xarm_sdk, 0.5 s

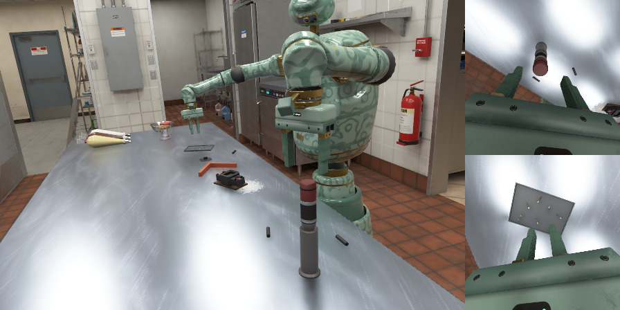R 492 -560 91, -2 21 -98, 99 11 0, 24. L 473 648 254, -1 -1 -100, 46 -89 1, 70. Base. Camera 785 1242 480, -25 -93 -28, -96 28 -8
right.set_servo_cartesian([492.4, -559.6, 91.2, -179.9, -12.0, 96.1])
right.set_gripper_position(189)
left.set_servo_cartesian([472.5, 647.6, 254.3, 179.6, 0.6, 27.1])
left.set_gripper_position(541)
base.move(0.0, 0.0, 0.0)

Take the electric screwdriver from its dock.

right.set_servo_cartesian([492.3, -559.9, 91.0, -179.9, -12.1, 96.1])
left.set_servo_cartesian([474.0, 654.3, 252.6, 179.9, -0.2, 28.4])
